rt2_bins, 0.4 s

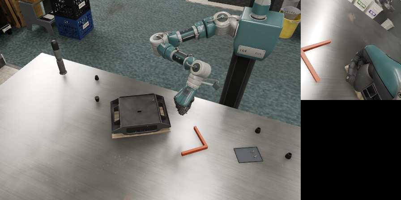R 533 -197 120, 1 0 -100, 94 -35 0, 0, tips 18 39 106, 19 52 108, 7 45 64, -10 43 57, -21 41 52. Base. Camera 1332 -39 1010, -65 -27 -71, -39 92 1

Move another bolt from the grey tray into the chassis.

0 125 91 128 128 126 72 255 128 128 128 128 128 128 128 128 128 128 128 128 128 128 128 128 128 128
